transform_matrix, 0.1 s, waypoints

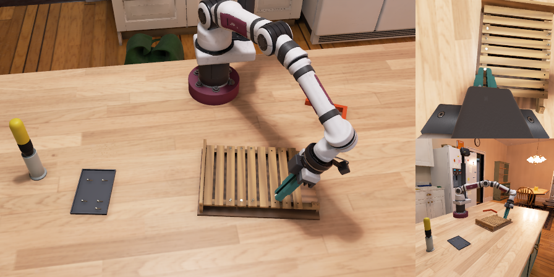R 503 97 73, -7 -42 -90, -98 18 0, 6. Camera 1131 -171 995, -67 9 -74, 13 99 0
matrix: -0.160 -0.984 -0.075 0.503 -0.890 0.177 -0.421 0.097 0.427 -0.001 -0.904 0.073; gripper: 0.006

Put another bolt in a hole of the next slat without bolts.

matrix: -0.164 -0.984 -0.072 0.502 -0.896 0.180 -0.407 0.097 0.413 -0.002 -0.911 0.067; gripper: 0.004
